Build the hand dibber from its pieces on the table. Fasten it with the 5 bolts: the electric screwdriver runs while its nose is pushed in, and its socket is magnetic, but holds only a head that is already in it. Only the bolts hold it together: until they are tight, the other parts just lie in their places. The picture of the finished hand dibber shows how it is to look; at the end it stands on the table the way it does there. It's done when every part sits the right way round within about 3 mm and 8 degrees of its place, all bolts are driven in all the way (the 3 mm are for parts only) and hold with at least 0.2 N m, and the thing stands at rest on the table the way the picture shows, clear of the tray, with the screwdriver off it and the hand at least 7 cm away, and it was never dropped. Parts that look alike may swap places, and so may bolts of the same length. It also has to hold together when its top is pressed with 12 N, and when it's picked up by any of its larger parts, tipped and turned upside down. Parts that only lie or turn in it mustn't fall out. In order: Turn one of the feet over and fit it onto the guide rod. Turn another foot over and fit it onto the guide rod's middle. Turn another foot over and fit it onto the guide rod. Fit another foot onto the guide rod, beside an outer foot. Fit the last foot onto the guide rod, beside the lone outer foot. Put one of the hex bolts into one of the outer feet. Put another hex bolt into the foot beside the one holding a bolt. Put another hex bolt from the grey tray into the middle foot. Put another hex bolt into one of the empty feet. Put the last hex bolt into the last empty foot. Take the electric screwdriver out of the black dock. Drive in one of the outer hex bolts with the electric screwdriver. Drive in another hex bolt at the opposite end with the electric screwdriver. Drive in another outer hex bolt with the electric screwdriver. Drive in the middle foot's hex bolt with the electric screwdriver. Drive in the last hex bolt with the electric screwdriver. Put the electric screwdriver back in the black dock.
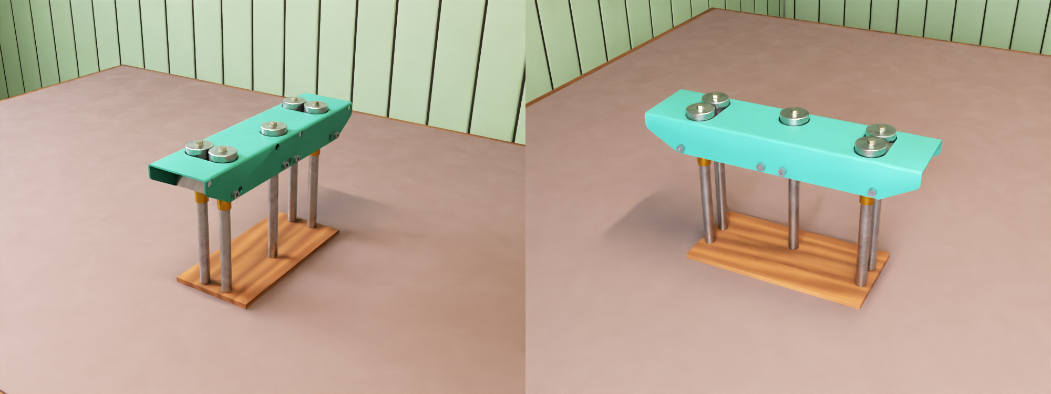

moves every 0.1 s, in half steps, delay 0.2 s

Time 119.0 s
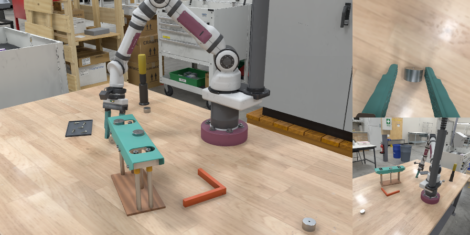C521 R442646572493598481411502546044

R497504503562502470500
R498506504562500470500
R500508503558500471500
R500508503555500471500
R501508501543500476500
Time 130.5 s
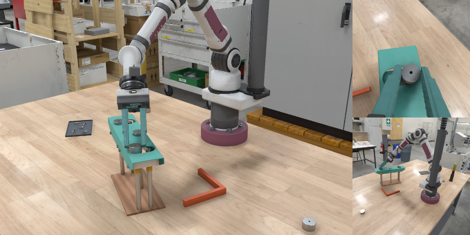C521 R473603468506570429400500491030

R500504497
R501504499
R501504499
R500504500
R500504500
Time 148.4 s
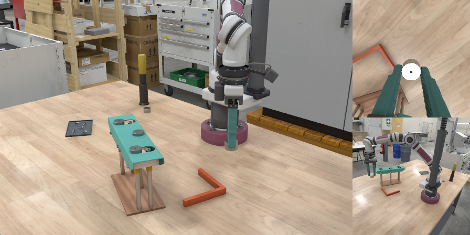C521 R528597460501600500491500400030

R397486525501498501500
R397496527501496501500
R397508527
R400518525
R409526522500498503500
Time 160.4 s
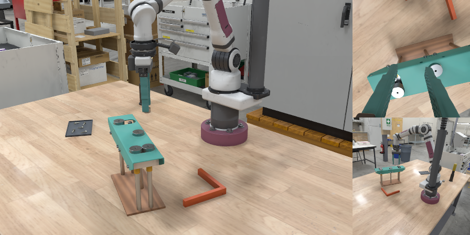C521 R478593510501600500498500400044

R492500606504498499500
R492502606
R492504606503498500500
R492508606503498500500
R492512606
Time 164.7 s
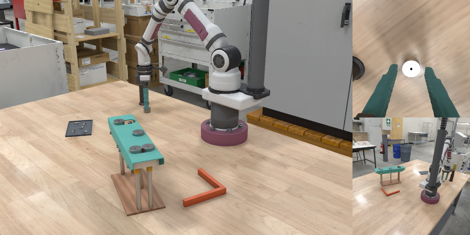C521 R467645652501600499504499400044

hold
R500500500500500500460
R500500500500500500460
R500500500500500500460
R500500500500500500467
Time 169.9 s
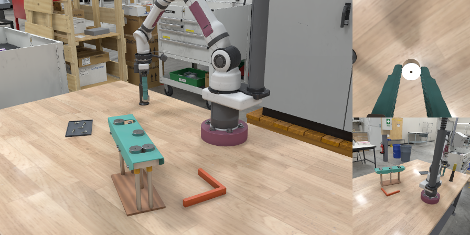C521 R467630640501600501504501400030

R500440412
R499442411
R498444409496498498500
R499446408
R501450404
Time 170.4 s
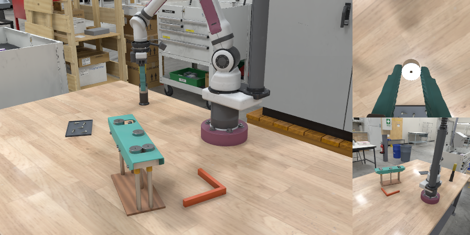C521 R467613618501600502505501400030

R499454402
R498458401499498499500
R498462401
R498466398
R500470397
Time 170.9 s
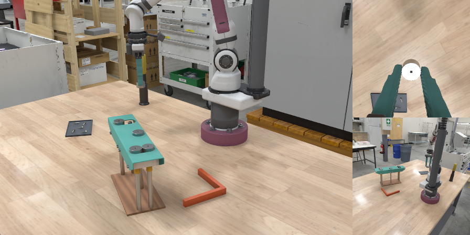C521 R467600591502600502507502400030

R498474395
R500480394
R498486392496498501500
R498490392
R498494392
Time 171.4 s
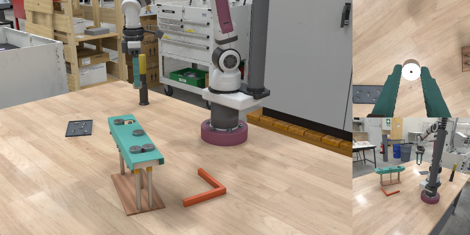C521 R467593565502600503507503400030

R498498392
R498502392
R498508395
R498514395
R501520401
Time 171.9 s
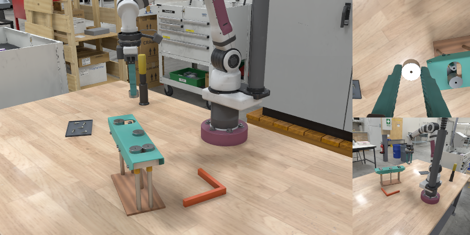C521 R466593538501600502507502400030

R502526414
R501530442
R498530469
R499520487
hold
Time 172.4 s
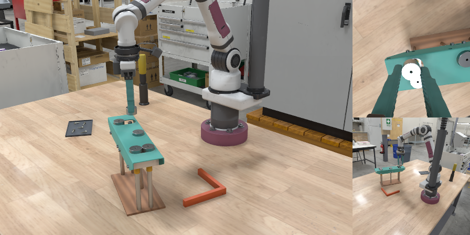C521 R466598519501600502508502400030

hold
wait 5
R499500499
R497502500
R496504498
R496506498
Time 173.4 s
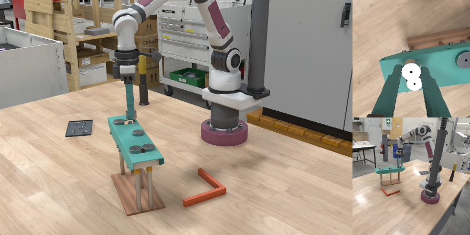C521 R466601517501600501508501400030

R496506498
R496506498
R497504500
R499504499
R500504500
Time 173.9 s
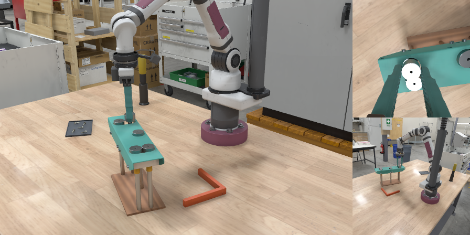C521 R465602517501600501508501400030

R500504500
R500504500
R500506500
R500506500
R500504500
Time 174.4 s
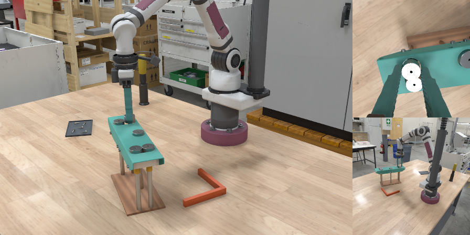C521 R465604517501600501508501400030

R500504500
R500506500
R500506500
R500504500
R500504500
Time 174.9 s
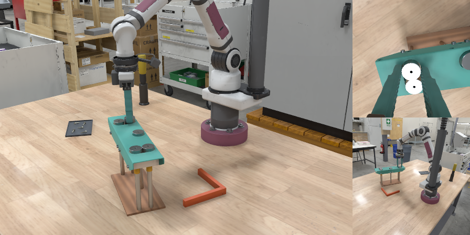C521 R465605517501600501508501400030

R500504500
R500504500
R500504500
hold
hold
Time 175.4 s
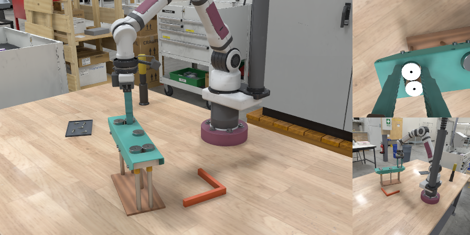C521 R465606517501600501508501400030

hold
hold
hold
R500504500500500500514
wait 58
R499502499
R499492501
R494478505500500500469
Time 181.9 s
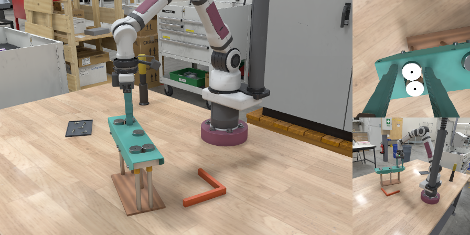C521 R465606517501600501507501400044

R482468525499500501500
R469468548497500503500
R458472569496500504500
R452478580496500504500
R447484584497502506500
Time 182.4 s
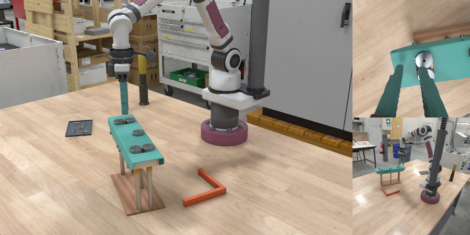C521 R461601522500600499508499400026

R445490584498502507500
R445496584498502507500
R446504586500502506500
R446512586501502507500
R445518584501502510500
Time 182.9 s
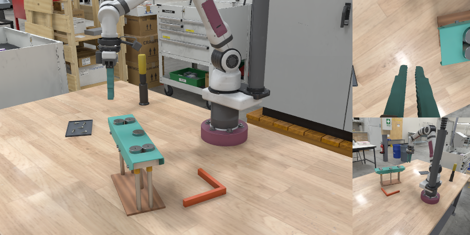C521 R448597543496600495507495400013

R445524584501502510500
R445532584503502509500
R446536580503502509500
R448540579503502509500
R451546576503502509500
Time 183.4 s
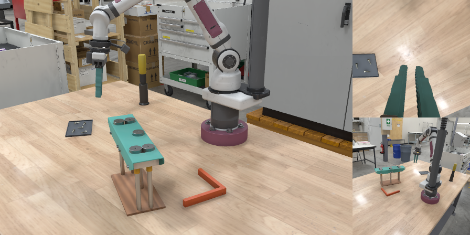C521 R433603566489599494505495400013

R452550575503504509500
R452554572503504509500
R454556570504502510500
R454560568505502509500
R455564566505504509500
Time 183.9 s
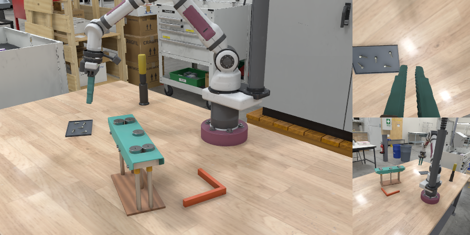C521 R421616585483598495503495400013

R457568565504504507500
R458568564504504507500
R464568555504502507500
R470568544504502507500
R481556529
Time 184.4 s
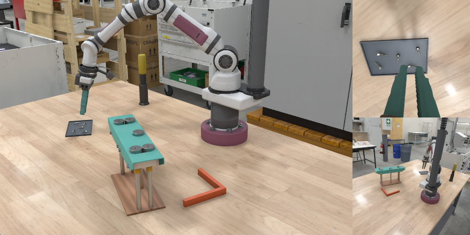C521 R410633602478598498501498400013

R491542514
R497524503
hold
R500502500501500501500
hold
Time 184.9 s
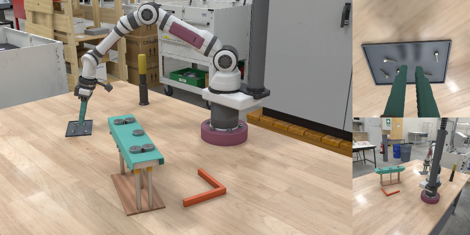C521 R406643607476597499500499400013

hold
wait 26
R501500499500498500500
R506500489500490500500
R509498478500480500500
R517498465500466500500
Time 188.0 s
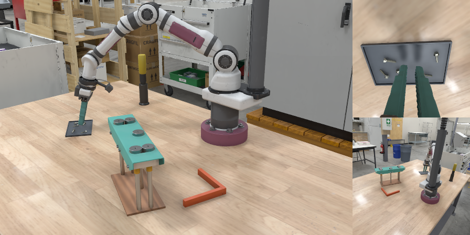C521 R407644607475597500502500400013

R523500457500458500500
R520500460500462500500
R514498471499472499500
R508500485499484499500
hold
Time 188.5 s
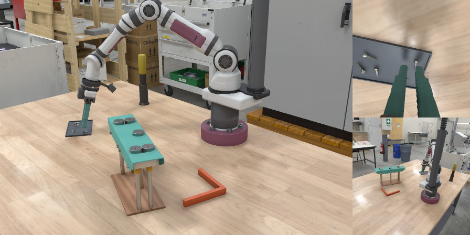C521 R411643598476597493531500405013

hold
hold
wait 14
R500502500
R500504500
R501508501
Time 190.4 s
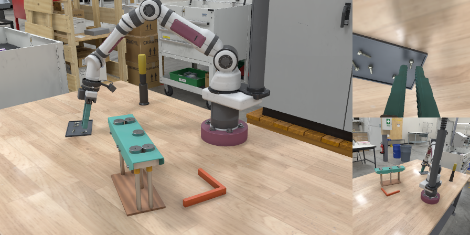C521 R412643597477597491535500406013

R501508501500502500500
R501508501
R500508500
R500508500
R500508500
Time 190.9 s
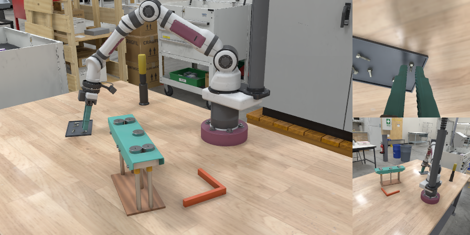C521 R412645597477597491534499406013

R500508500
R500508500
R500506500
R500506500
R500506500
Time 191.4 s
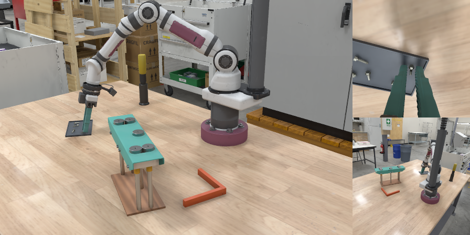C521 R412647597477597491534499406013

R500506500
R500504500
R500504500
R500504500500500500487
R500500500
hold
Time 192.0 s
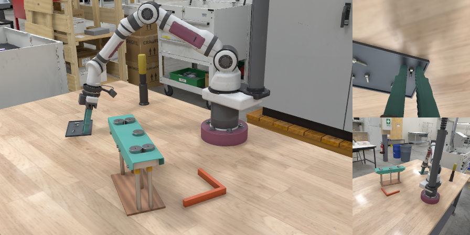C521 R412649597477597491534500406013

hold
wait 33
R500496500
R501484499
R506468492499502499500
R514450474495506494500
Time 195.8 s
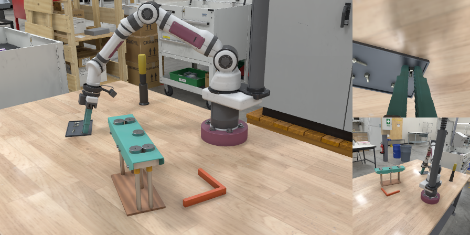C521 R412648597477597491534500406008

R521436456489510491500
R529432440483514488500
R534434430481518485500
R537436425481518482500
R537434422481518482500
